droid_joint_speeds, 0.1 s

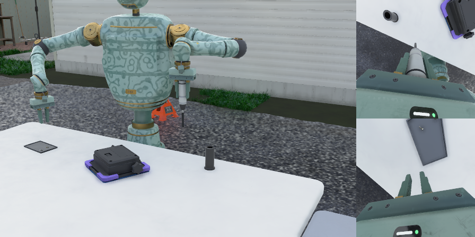R joints 37 77 -65 111 89 -77 -1, 328 -409 114, -1 1 -100, 86 -51 -1, 23. L joints 64 77 -60 128 123 -116 88, 346 340 302, 0 0 -100, 0 -100 0, 34. Torso joints 407. Base. Camera 2069 874 742, -91 -29 -29, -30 95 -1

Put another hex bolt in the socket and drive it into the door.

[0.16, -0.63, -0.01, -0.51, -0.05, -0.26, -1.18, 0.85, 0.00, 0.00, 0.00, 0.00, 0.00, 0.00, 0.00, 1.00, 0.000, 0.000, 0.000, 0.00]
